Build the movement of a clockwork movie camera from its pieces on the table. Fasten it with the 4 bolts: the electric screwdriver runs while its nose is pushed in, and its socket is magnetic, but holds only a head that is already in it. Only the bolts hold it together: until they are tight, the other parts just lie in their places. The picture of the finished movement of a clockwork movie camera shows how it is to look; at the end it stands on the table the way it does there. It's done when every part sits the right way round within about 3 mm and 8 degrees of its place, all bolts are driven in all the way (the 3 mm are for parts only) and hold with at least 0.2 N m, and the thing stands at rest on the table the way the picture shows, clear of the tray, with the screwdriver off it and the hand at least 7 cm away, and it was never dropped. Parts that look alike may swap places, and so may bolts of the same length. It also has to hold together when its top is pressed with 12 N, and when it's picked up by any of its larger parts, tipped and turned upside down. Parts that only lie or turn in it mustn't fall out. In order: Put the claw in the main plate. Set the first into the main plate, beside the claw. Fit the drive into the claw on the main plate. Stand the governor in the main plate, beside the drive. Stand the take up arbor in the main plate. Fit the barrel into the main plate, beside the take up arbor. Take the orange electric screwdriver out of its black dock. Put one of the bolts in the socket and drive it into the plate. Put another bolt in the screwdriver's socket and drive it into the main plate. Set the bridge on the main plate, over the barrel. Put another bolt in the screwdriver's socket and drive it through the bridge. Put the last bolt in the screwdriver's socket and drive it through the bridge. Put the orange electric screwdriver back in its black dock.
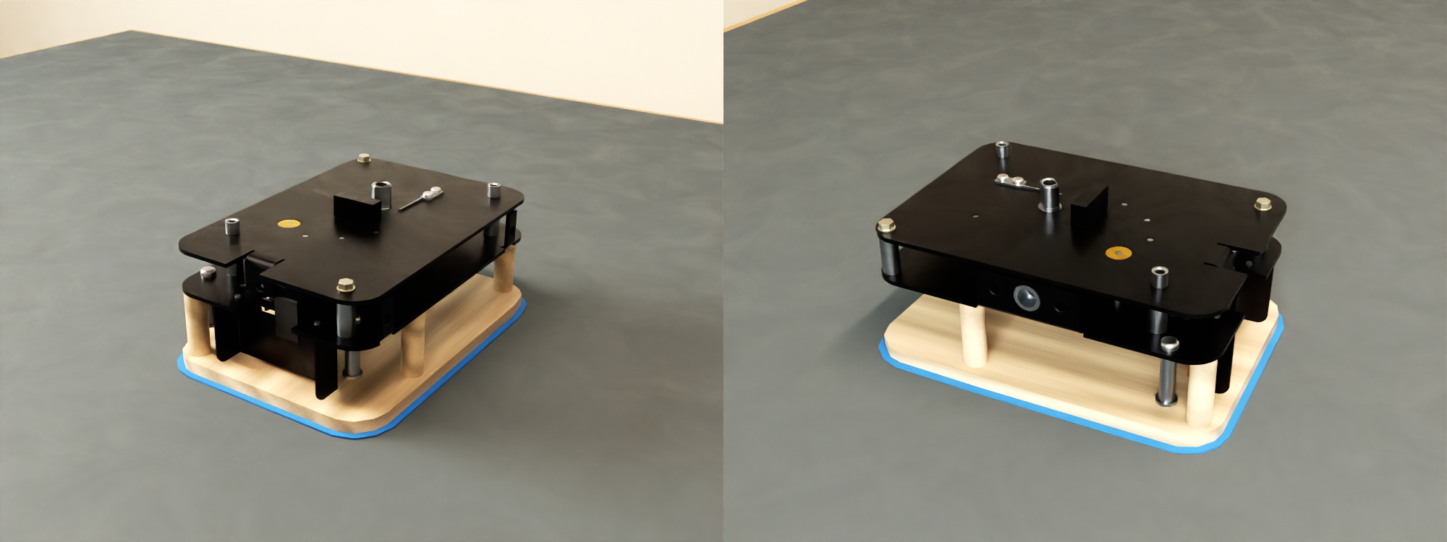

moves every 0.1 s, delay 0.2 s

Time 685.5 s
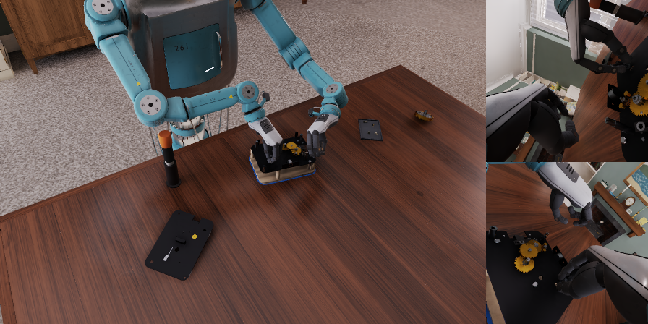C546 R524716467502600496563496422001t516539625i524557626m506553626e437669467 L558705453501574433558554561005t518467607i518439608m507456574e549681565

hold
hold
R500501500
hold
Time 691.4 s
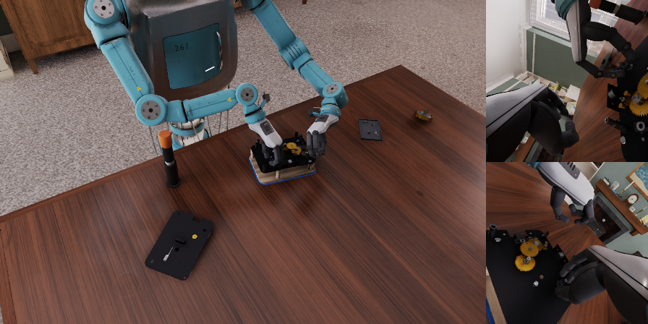C546 R524718467501600498563497422018t515531624i524565626m506564625e435677475 L558705453501574433558554561005t518467607i518439608m507456574e549681565

hold
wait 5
R500497500
R500493500
R500488500
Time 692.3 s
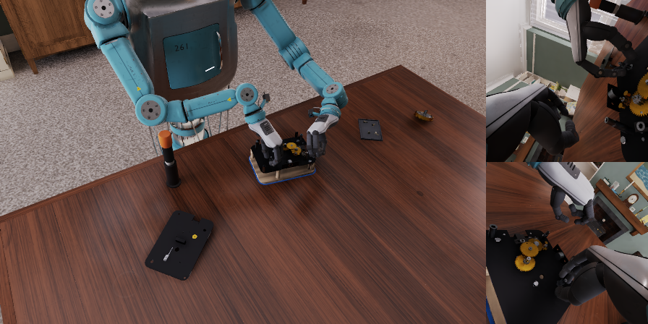C546 R524717467501600498563497422017t515531624i524563626m506563625e435677475 L558705453501574433558554561005t518467607i518439608m507456574e549681565

R500485500
R500482500
R500479500
R501482500
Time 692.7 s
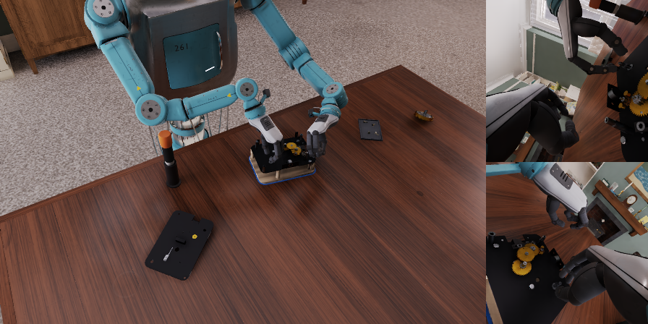C546 R524711467501600498563497422017t515531624i524563626m506563625e436675474 L558705453501574433558554561005t518467607i518439608m507456574e549681565

R501488500
R500494500
hold
hold
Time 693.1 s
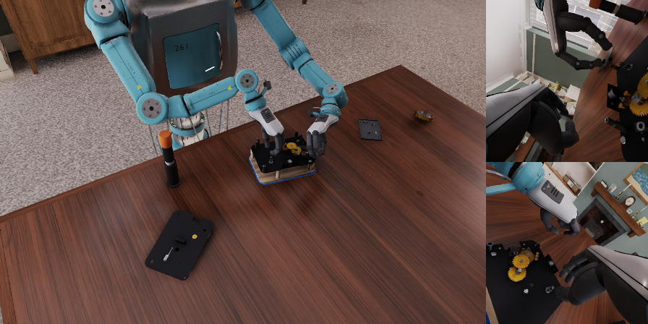C546 R524705467501600498563497422017t515531624i524563626m506563625e438674473 L558705453501574433558554561005t518467607i518439608m507456574e549681565

hold
Re500512516
hold
hold
hold
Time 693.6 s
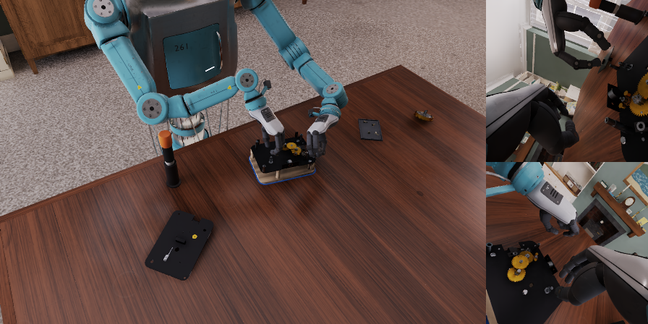C546 R524705467501600498563498422017t515531624i524563626m506563625e438677477 L558705453501574433558554561005t518467607i518439608m507456574e549681565

hold
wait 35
R500500499t500498500i500502500m500502500
R499499494500497500500e496496490
R497497486500494500500e491491480
